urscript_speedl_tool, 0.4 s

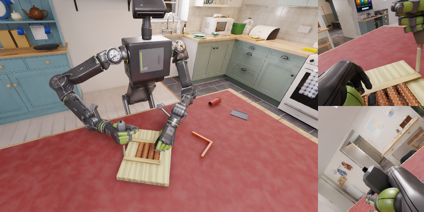R -87 458 467, 98 -5 19, 19 -10 -98, 0, tips 15 50 123, 16 60 124, 6 43 78, -10 38 74, -22 36 71. L -2 602 479, -50 86 -14, 8 21 97, 3, tips 17 -34 107, 18 -60 108, 7 -43 75, -10 -40 66, -21 -39 59. Base. Camera 681, 2 58 81, 100 -3 0

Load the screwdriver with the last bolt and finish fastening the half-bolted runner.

speedl(in_tool([-0.006, -0.002, -0.003, 0.00, 0.00, 0.00]), a=5) # right
rq_move(254) # right
set_thumb([0.000, 0.000, 0.000]) # right
set_index([0.000, 0.000, 0.000]) # right
set_middle([0.000, 0.000, 0.000]) # right
set_ring([0.000, 0.000, 0.000]) # right
set_little([0.000, 0.000, 0.000]) # right
speedl(in_tool([0.000, 0.000, 0.000, 0.00, 0.00, 0.00]), a=5) # left
rq_move(247) # left
set_thumb([0.000, 0.000, 0.000]) # left
set_index([0.000, 0.000, 0.000]) # left
set_middle([0.000, 0.000, 0.000]) # left
set_ring([0.000, 0.000, 0.000]) # left
set_little([0.000, 0.000, 0.000]) # left
set_base([0.000, 0.000, 0.000])
